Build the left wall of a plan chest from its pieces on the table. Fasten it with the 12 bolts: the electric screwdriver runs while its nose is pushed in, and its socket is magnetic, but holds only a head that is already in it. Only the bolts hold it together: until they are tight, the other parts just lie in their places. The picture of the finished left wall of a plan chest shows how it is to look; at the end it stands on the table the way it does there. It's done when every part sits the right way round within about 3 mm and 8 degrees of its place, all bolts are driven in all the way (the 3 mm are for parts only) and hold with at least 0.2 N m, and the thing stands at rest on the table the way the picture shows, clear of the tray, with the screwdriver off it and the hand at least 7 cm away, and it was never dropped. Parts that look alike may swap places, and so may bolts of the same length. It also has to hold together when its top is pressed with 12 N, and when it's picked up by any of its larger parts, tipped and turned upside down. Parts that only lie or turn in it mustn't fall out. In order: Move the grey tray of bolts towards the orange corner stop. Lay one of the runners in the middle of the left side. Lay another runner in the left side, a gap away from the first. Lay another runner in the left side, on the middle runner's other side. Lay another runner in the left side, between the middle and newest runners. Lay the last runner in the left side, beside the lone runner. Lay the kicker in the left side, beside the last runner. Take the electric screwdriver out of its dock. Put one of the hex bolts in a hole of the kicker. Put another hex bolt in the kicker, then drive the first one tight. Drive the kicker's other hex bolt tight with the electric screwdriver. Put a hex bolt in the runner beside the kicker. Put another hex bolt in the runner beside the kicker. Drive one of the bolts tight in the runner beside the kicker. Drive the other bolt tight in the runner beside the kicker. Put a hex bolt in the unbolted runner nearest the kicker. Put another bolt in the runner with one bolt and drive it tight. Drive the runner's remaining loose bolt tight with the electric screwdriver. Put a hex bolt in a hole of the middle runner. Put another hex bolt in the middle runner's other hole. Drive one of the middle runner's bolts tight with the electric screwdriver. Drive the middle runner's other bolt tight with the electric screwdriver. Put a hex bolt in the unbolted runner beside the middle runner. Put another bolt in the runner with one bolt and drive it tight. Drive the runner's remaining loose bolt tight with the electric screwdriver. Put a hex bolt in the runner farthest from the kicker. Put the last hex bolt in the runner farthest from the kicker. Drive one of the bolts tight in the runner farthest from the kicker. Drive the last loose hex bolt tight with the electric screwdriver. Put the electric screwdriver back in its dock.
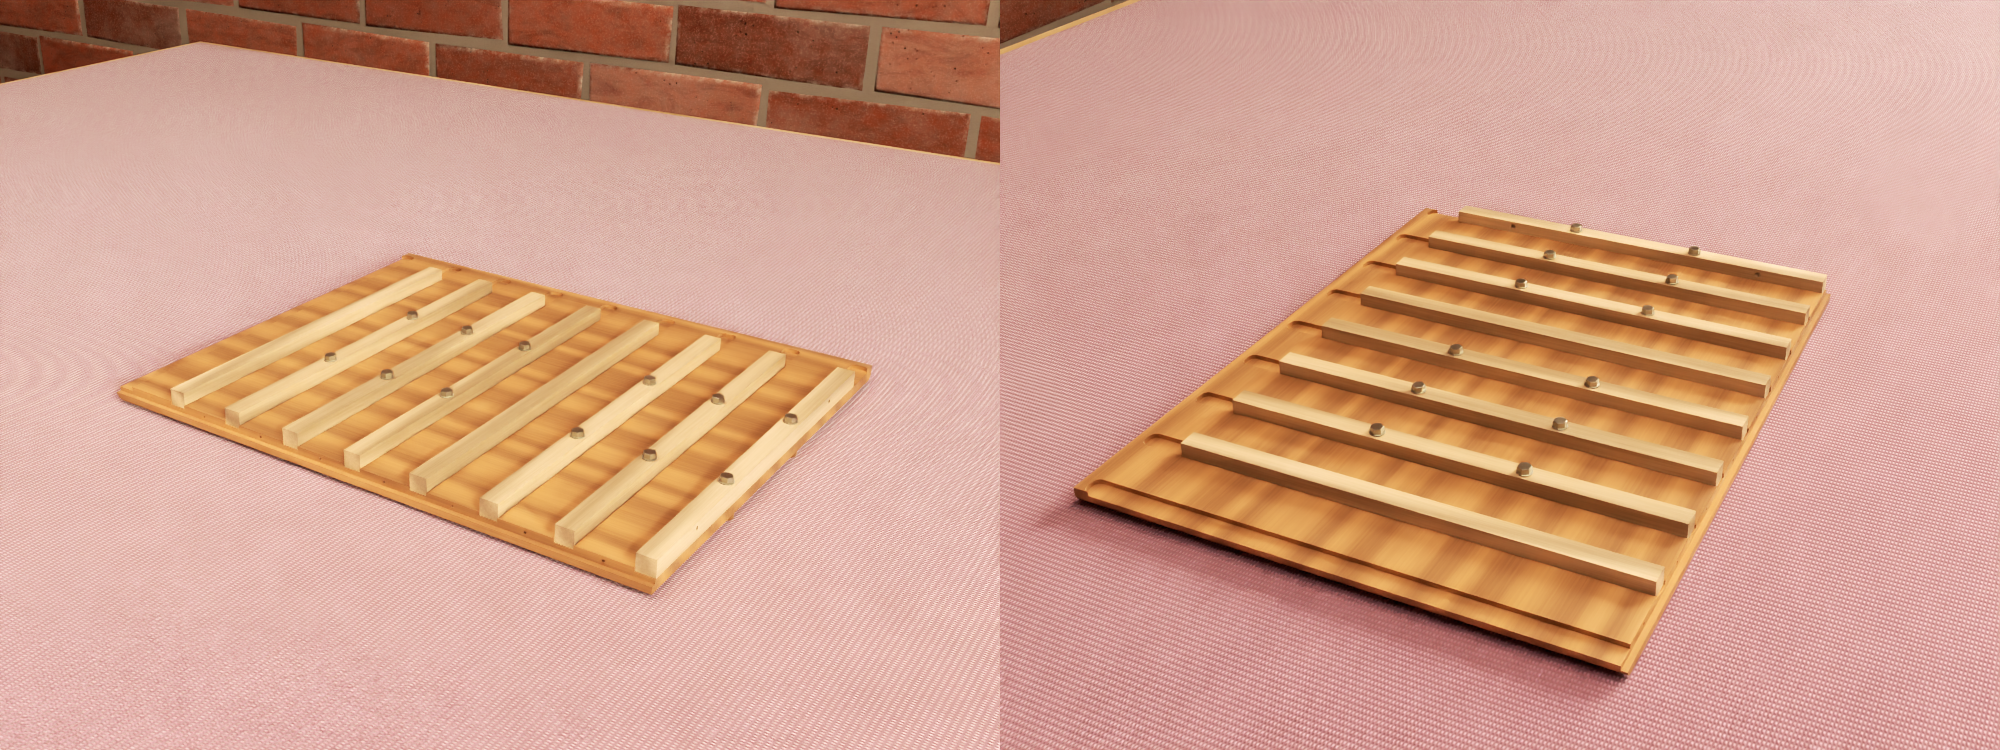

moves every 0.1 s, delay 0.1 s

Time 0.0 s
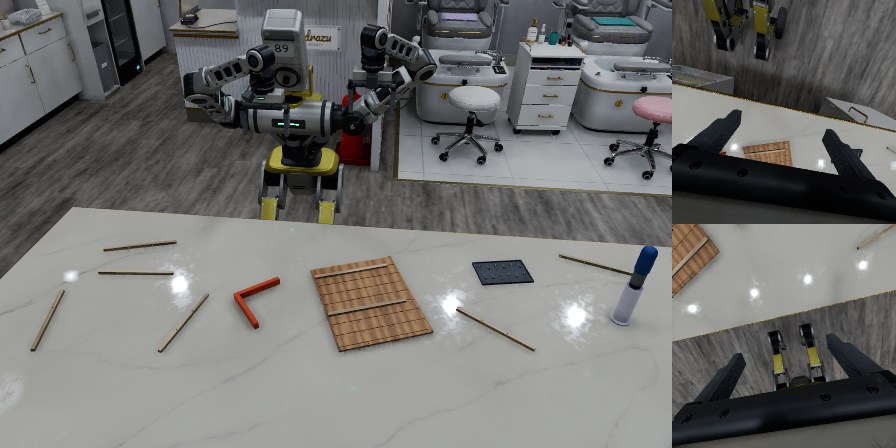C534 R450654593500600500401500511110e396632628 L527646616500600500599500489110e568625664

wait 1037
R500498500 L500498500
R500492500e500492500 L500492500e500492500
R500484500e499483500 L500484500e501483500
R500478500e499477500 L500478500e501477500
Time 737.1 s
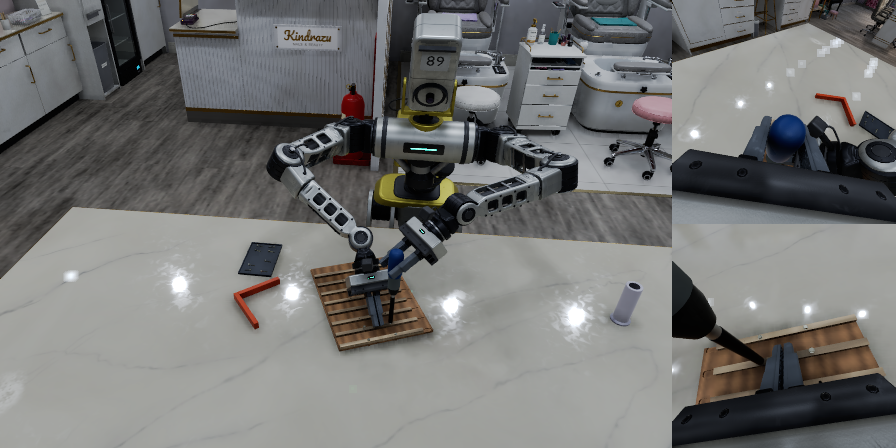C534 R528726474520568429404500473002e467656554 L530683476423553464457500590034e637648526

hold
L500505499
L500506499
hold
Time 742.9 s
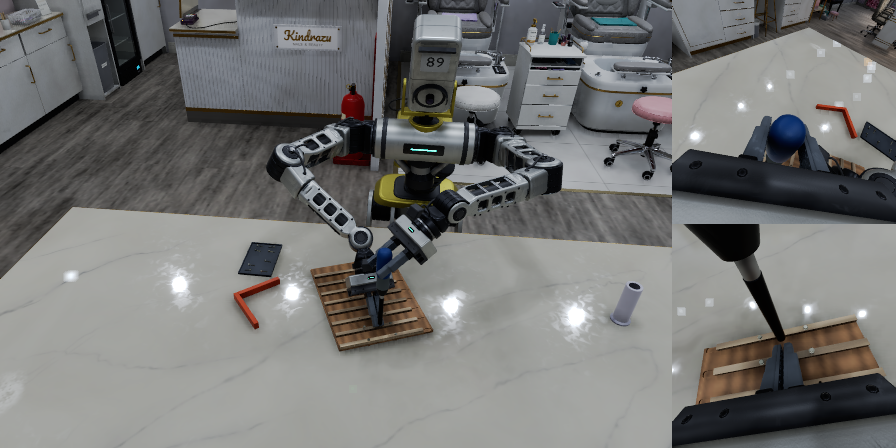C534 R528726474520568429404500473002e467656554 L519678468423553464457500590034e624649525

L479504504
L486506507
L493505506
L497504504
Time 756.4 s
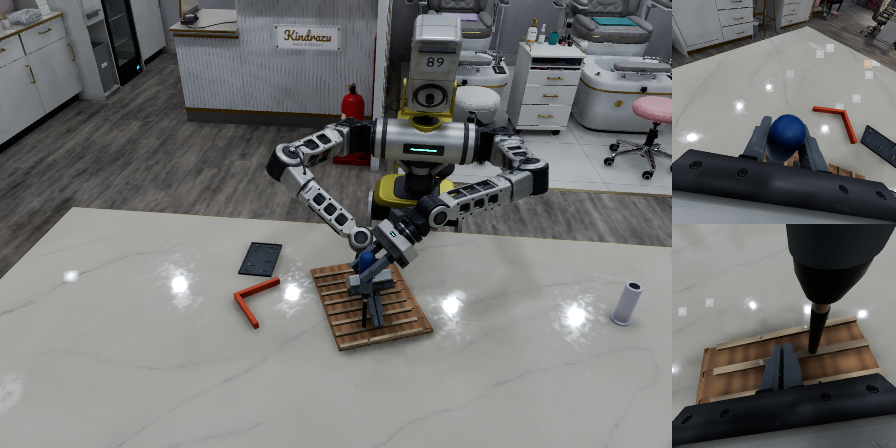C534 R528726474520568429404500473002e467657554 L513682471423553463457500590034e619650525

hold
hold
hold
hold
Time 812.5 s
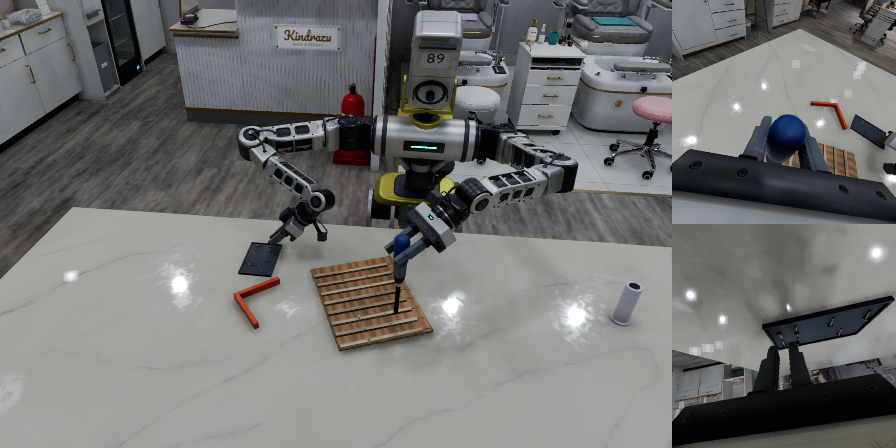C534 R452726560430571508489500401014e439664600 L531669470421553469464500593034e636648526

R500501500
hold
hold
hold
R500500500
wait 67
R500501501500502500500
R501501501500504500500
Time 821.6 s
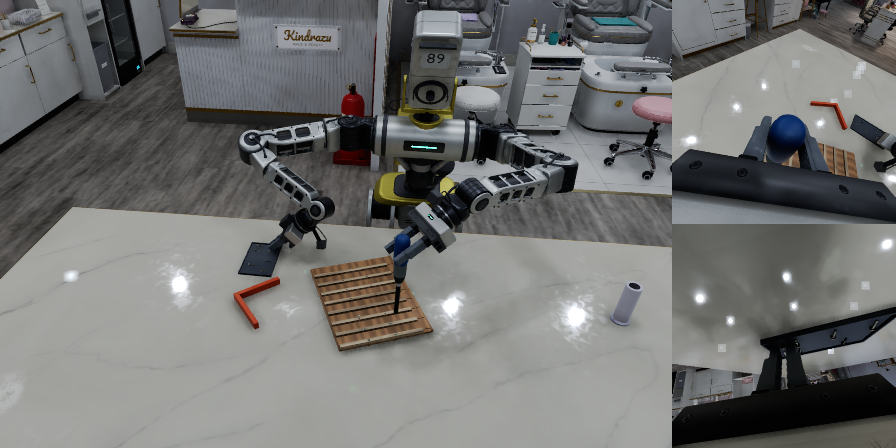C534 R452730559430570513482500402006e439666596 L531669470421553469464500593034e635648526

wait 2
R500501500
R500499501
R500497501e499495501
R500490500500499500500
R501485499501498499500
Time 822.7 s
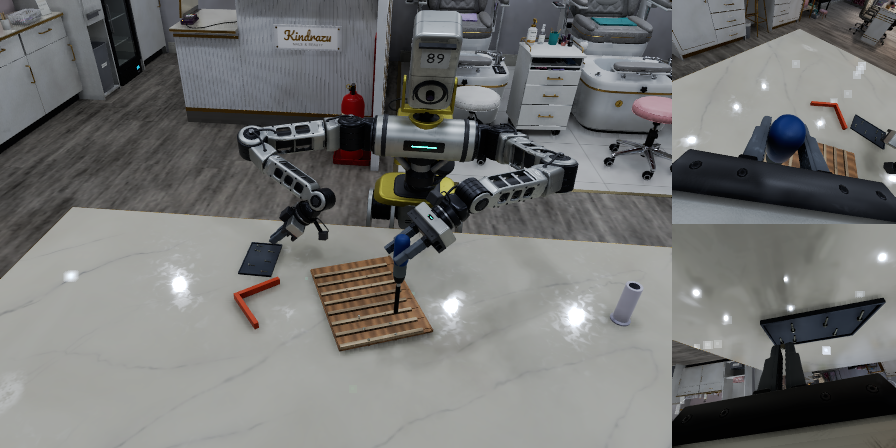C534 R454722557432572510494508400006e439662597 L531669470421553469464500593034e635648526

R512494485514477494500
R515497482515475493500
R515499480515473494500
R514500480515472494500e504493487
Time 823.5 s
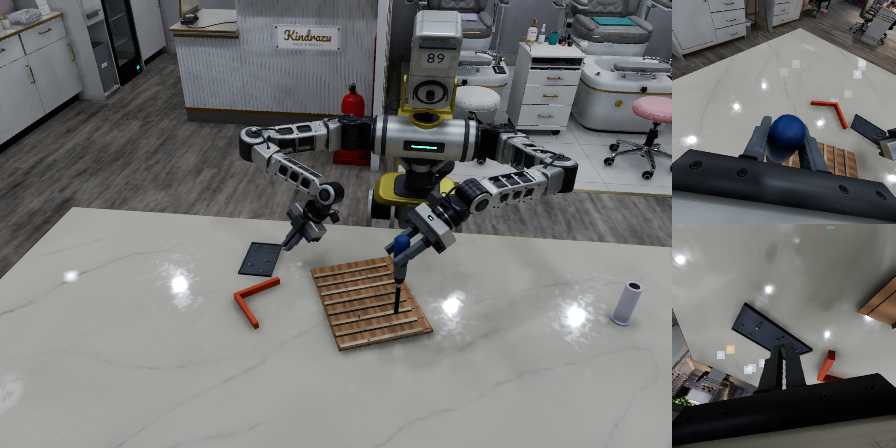C534 R466719542443582495566542438006e442657587 L531669470421553469464500593034e636647526

R515500481512471498500
R516499480512471498500
R516499482511470498500
R515500483511470499500e505493492
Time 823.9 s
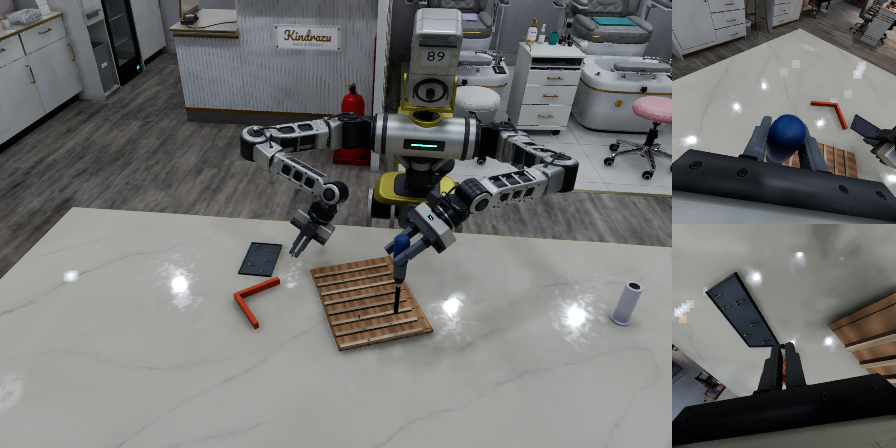C534 R473718533450585487586548481006e444656582 L531669470421553469464500593034e636647526

R515499483510470500500
R515498483509470501500
R516498483509470501500
R517499483509470501500
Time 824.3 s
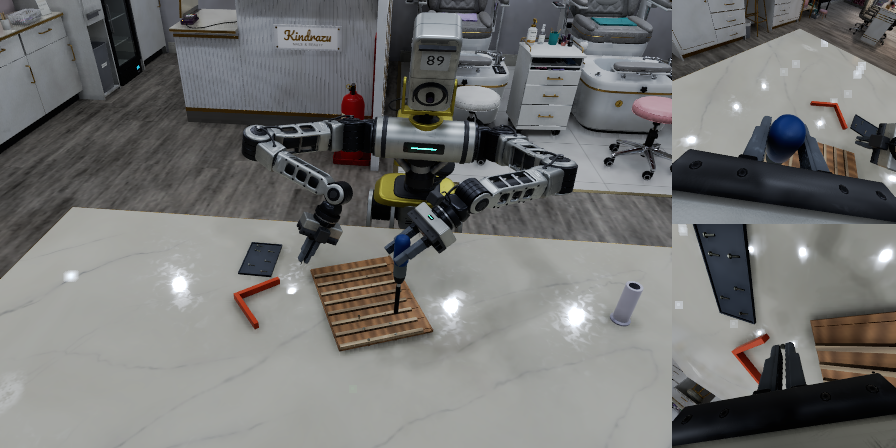C534 R480718526457588478583548528006e447654578 L531669470421553469464500593034e635649526

R518499483508469502500
R518499483507469503500
R518499483506469504500e507493490
R519500484505469504500
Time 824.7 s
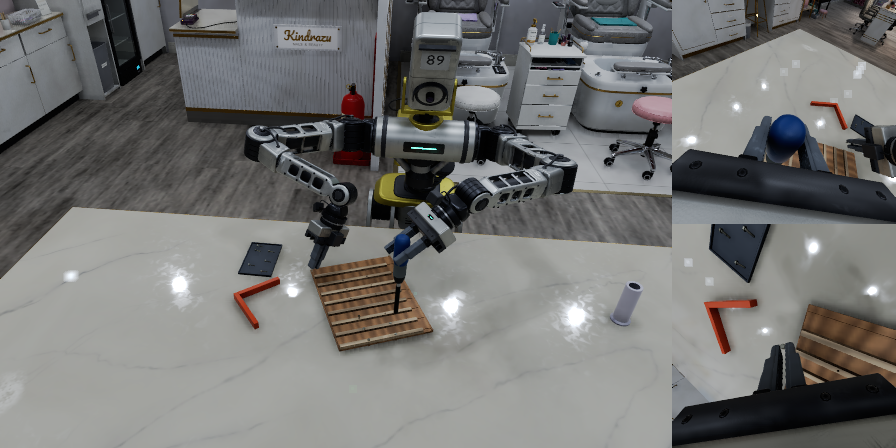C534 R487718519465589472563545563006e449653575 L531669470421553469464500593034e635649526

R520500485505469504500
R520500485505469505500
R520500485504469506500
R520500485503470506500
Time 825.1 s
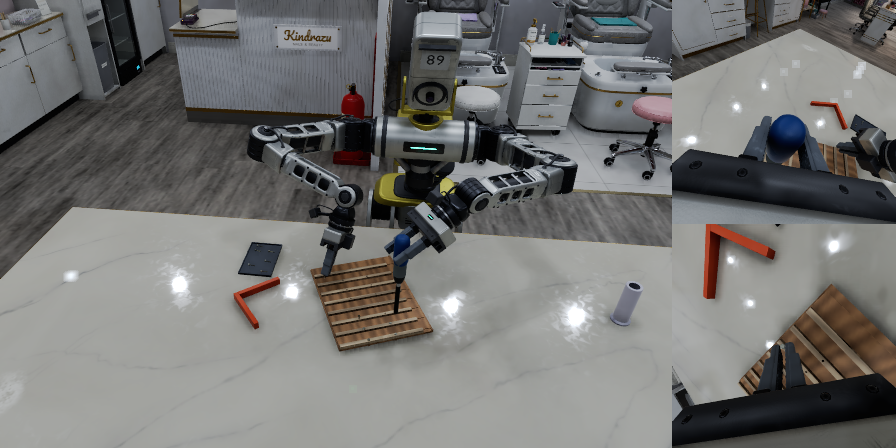C534 R496718512474590464518541589006e453650569 L531669470421553469464500593034e635649526

R519500486502470506500e507495491
R519500486501469507500
R519500486501469508500
R520501486501469509500
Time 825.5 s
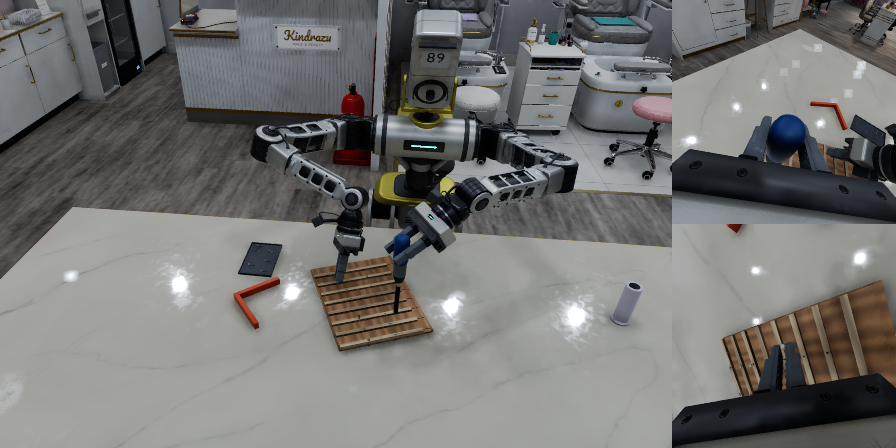C534 R504718506482589457477538589006e455649566 L531669470421553469464500593034e636648526

R521500486499470509500
R521499487499470509500
R520500488498470510500e510495492
R520501488497470510500
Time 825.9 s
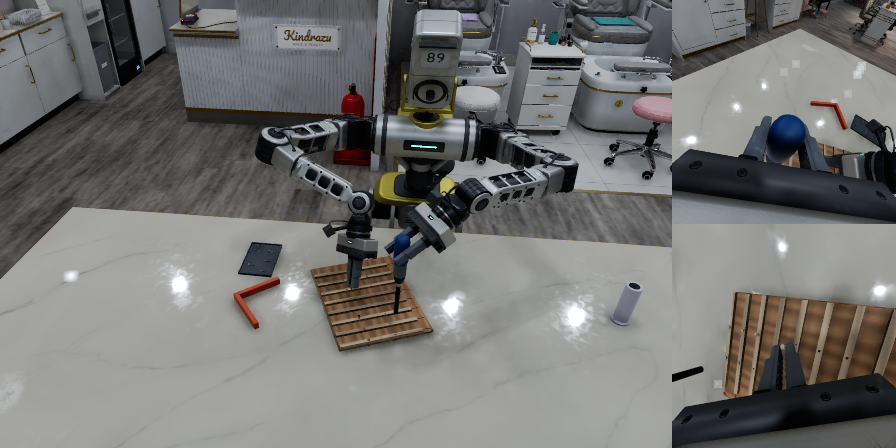C534 R514718499493587451430531565006e460647561 L531669470421553469464500593034e636648526

R520501488497471511500
R520500488496471511500
R521501488495471511500
R522501489495472512500
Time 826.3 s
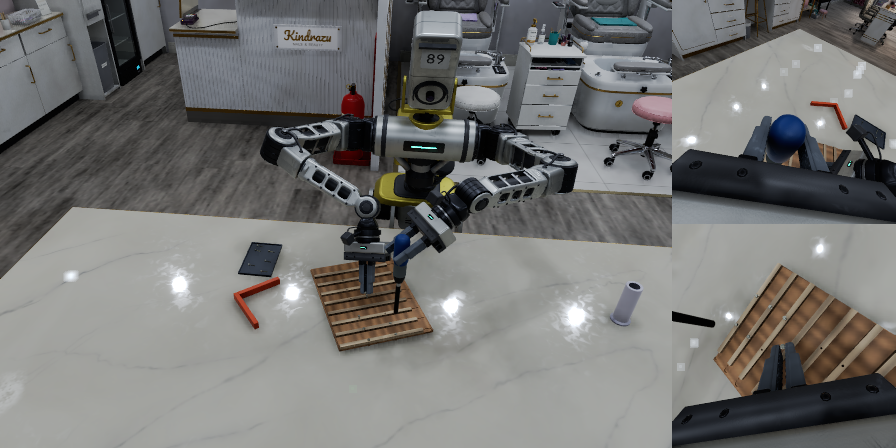C534 R522718494501584445407521531006e464647559 L531669470421553469464500593034e635648526

R520503490495474511500
R517505491495478509500
R512508494496483507500e509499494
R508508495497488506500
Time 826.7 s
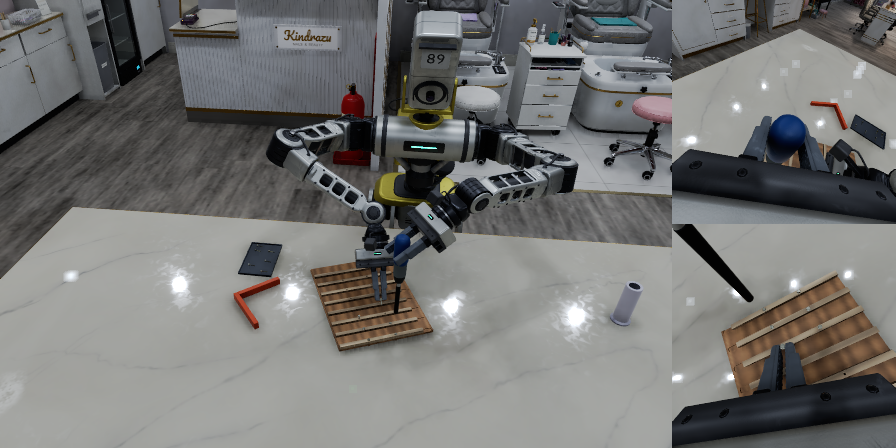C534 R531720490510580441401504489006e469646554 L531669470421553469464500593034e635648526

R505507497498493503500
R502507499500497501500
R500505500
R500503500
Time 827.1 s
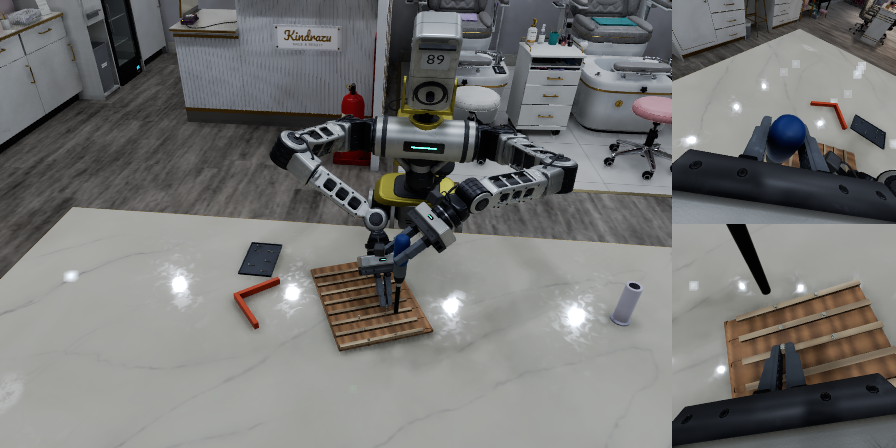C534 R533724488513579441402500479006e471647553 L531669470421553469464500593034e635649526

hold
hold
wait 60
R500501501
R498502501
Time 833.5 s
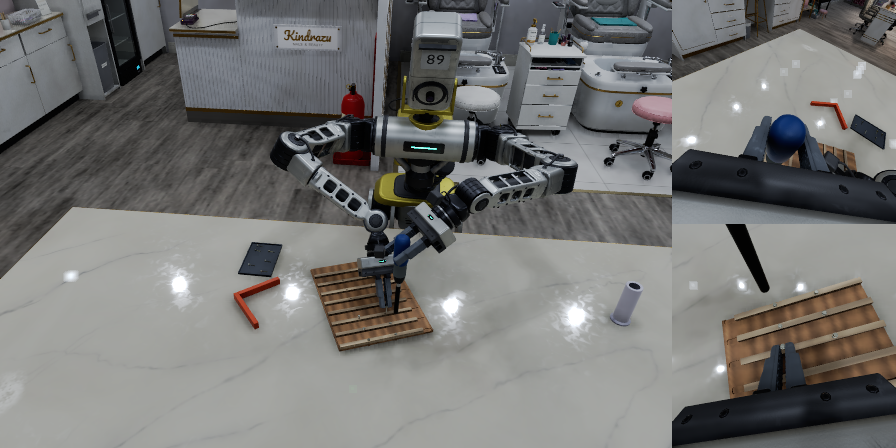C534 R533724488512580441402500479006e471647553 L531669470421553469464500593034e635649526

R498503500
R499503500
hold
R500502501
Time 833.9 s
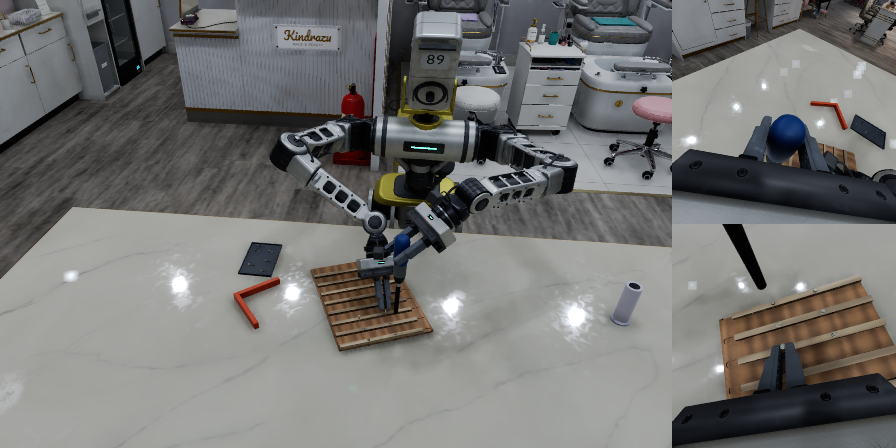C534 R533725488512580441402500479006e470648553 L531669470421553469464500593034e635649526

hold
R500502500
hold
R500501500
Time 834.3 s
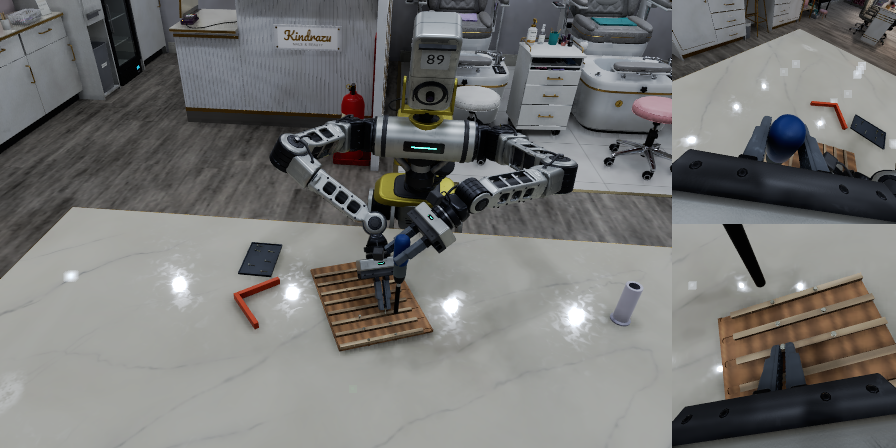C534 R533726489512580441402500479006e470649553 L531669470421553469464500593034e635649526

R500501500
hold
hold
hold
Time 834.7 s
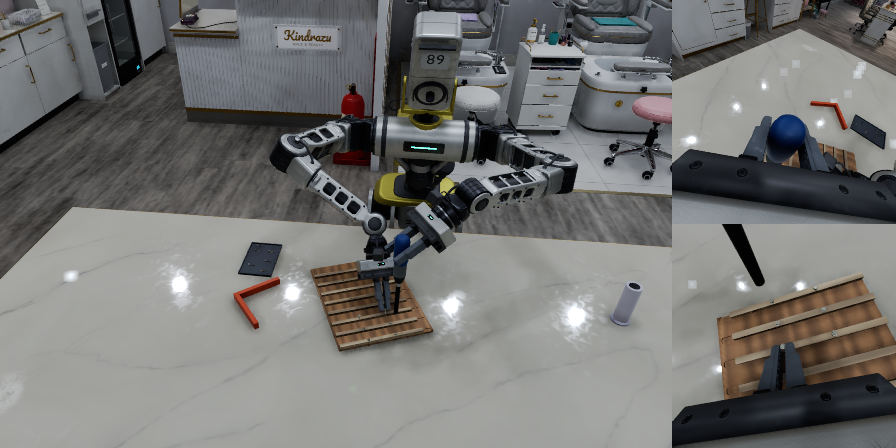C534 R532727489512580441402500479006e470649553 L531669470421553469464500593034e635649526

hold
hold
hold
hold
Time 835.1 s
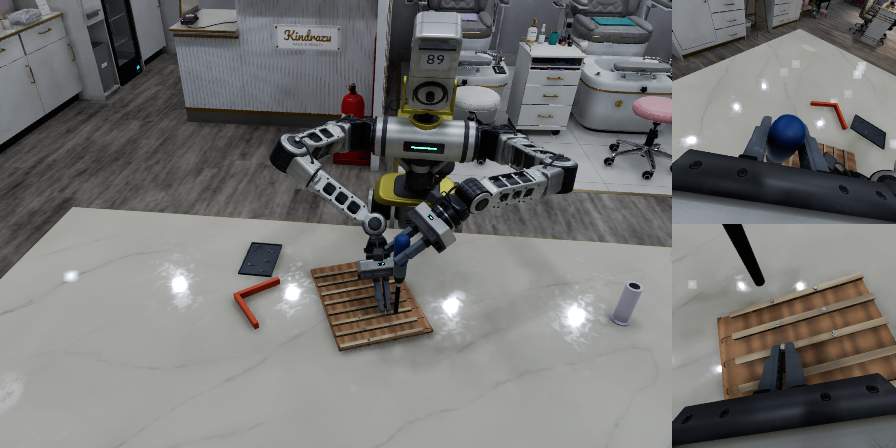C534 R532727489512580441402500479006e470649553 L531669470421553469464500593034e635649526

hold
hold
hold
hold
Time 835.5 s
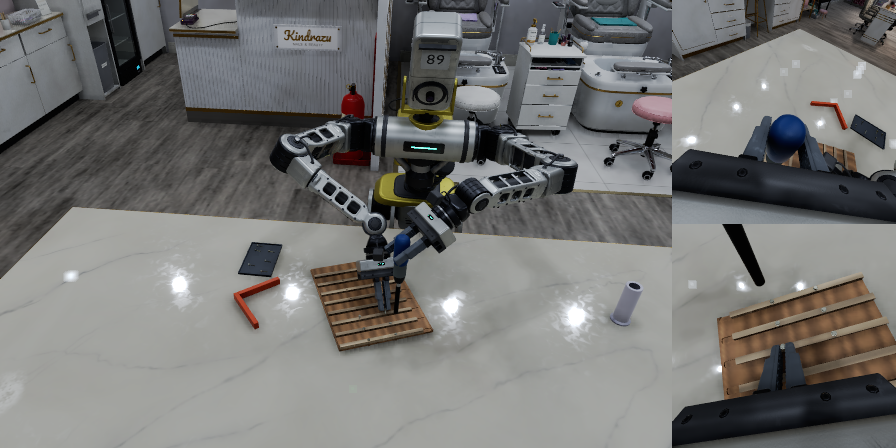C534 R533727489512580441402500479006e470649553 L531669470421553469464500593034e635649526

hold
hold
hold
hold
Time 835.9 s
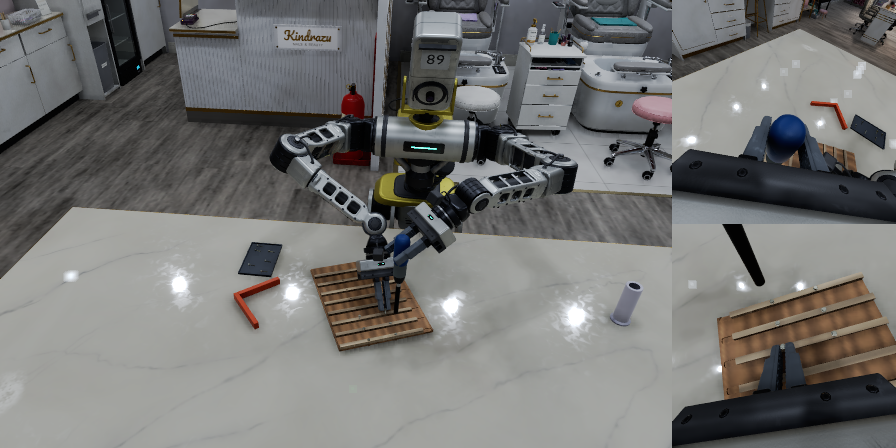C534 R533726489512580441402500479006e470649553 L531669470421553469464500593034e635649526

hold
hold
hold
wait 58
R500500500499500502500
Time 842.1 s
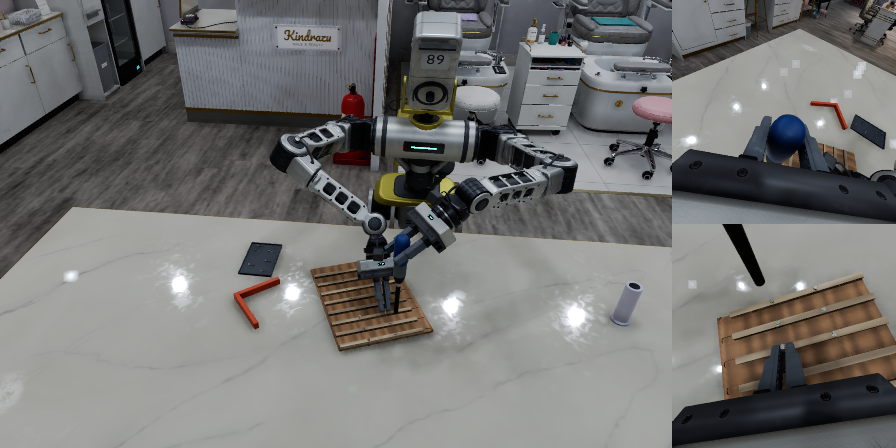C534 R532727489512580441402500479006e470649553 L531669470421553469464500593034e635649526

R500500500499500506500
R500500500500500507500
hold
R500500500500500501515
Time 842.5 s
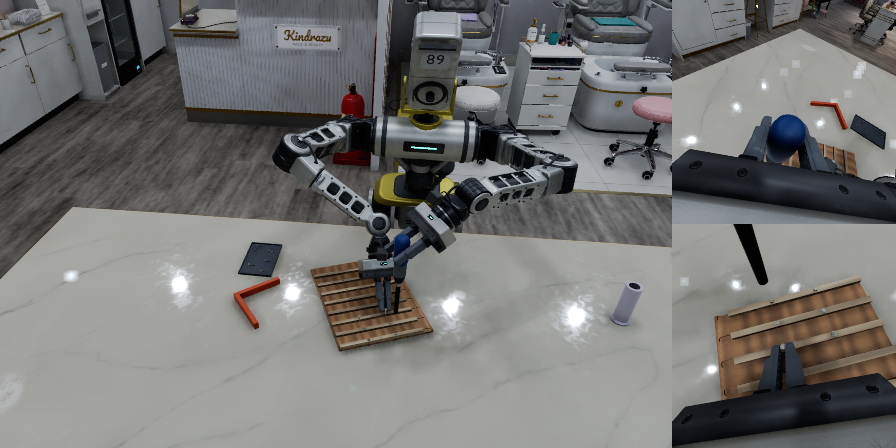C534 R532726488507580440402493479006e473648551 L531669470421553469464500593034e635649526

R500500501500500500508
hold
R500500500
hold
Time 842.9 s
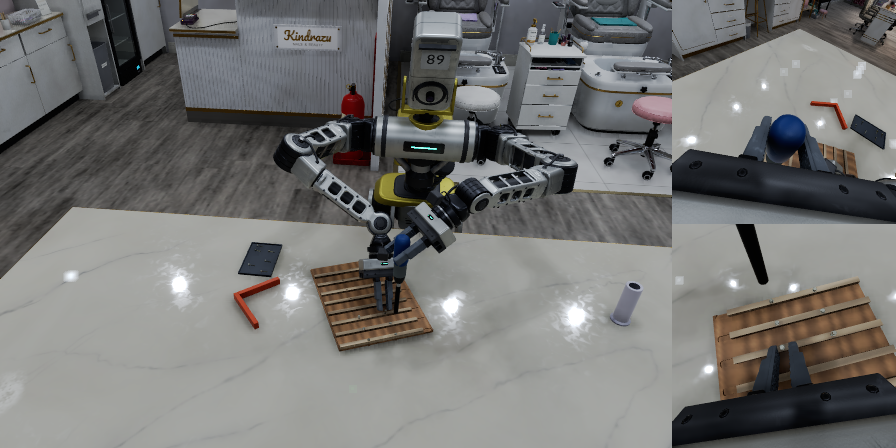C534 R532727489507580440402493479014e473648551 L531669470421553469464500593034e635649526

hold
hold
R500498501
R500494501499500500500
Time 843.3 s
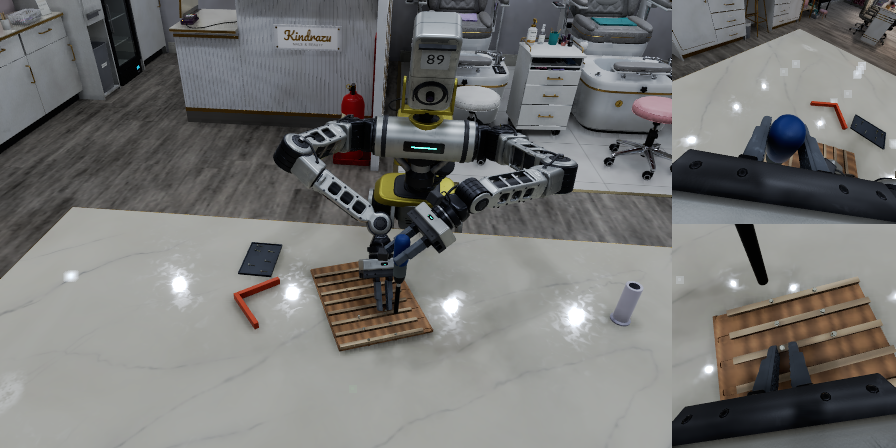C534 R532727489507580440402493479014e473648551 L531669470421553469464500593034e635649526

R498489501
R495487499498499498500 L500500502
R492487495496498496500 L499502505500501500500
R489492493494497496500 L497504511500502500500
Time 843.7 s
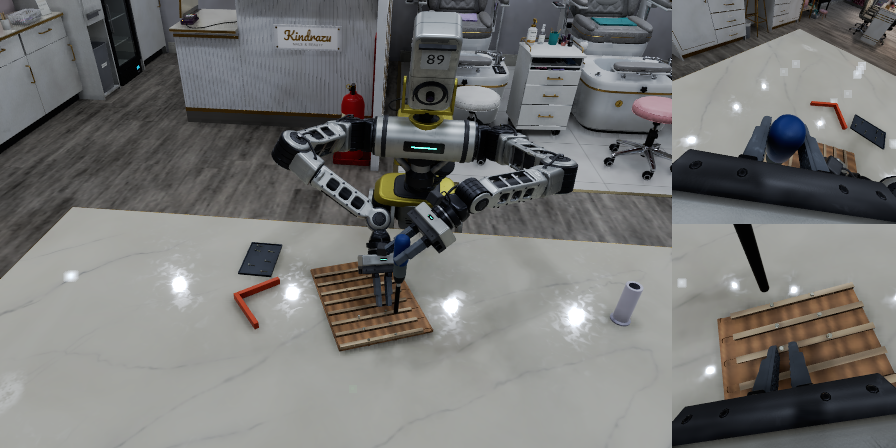C534 R531722488509578438402494479014e469646554 L531669471421553469464500593034e636649526

R487498491492497495500 L495508518500503500500
R488505491493497495500 L494512522500504500500
R489510493494497496500 L495514524500505500500
R492512495496498497500 L496515522500504500500
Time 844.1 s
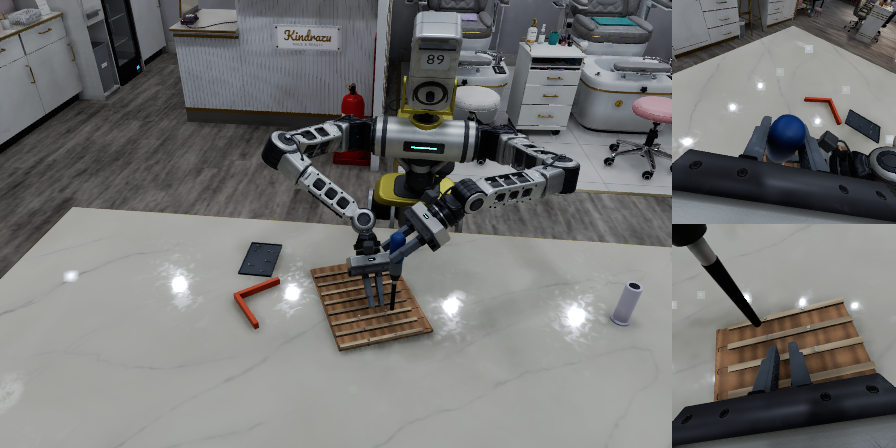C534 R527721485516571432403498475014e464650558 L529673478420553472468500595034e637649526

R496511499 L496514518500503500500
R499508500499500500492 L497512511
R501506500 L499509505
R501505500 L500505502
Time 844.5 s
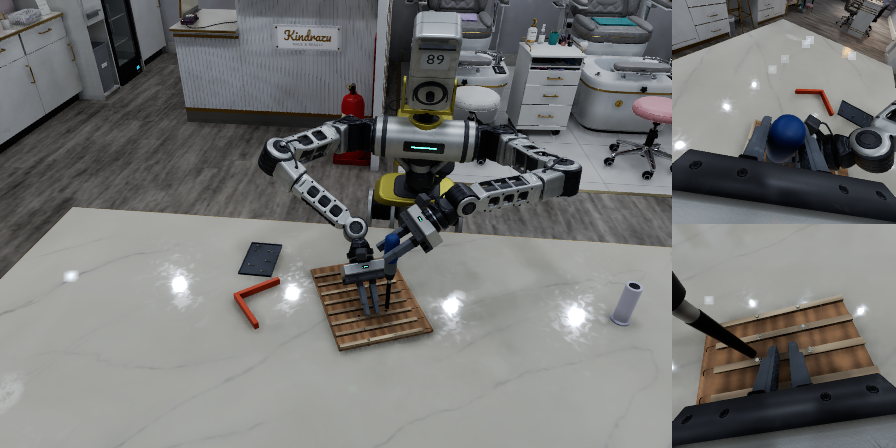C534 R524726484519568429404500473002e461656559 L527680485418553476472500596034e639651526

R500504500 L500502501
R500505500
R500505500
R500505500
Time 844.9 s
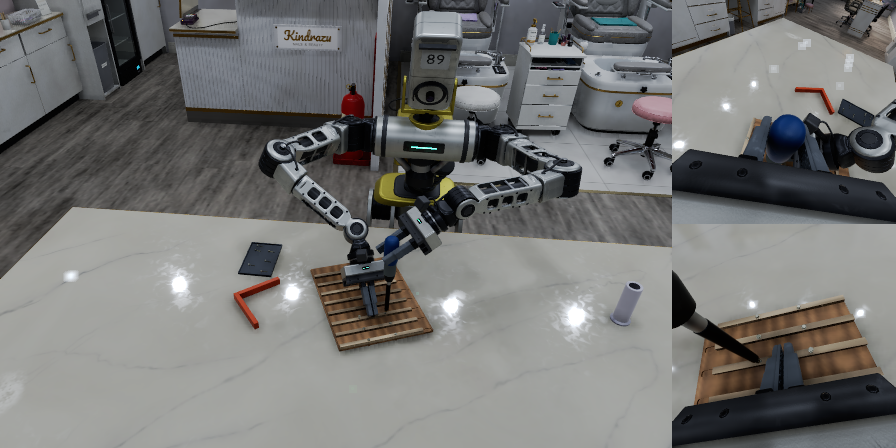C534 R525726483520567429404499473002e461656559 L527681486418553476472500596034e639651526

hold
hold
hold
hold
